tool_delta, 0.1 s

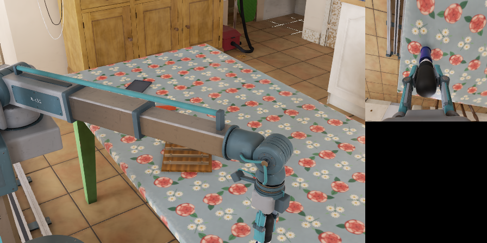R 188 757 778, 0 100 0, 67 0 74, 36. Base. Camera 914, -1 50 87, 100 2 0

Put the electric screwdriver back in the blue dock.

R500500502500500500485 B500500500
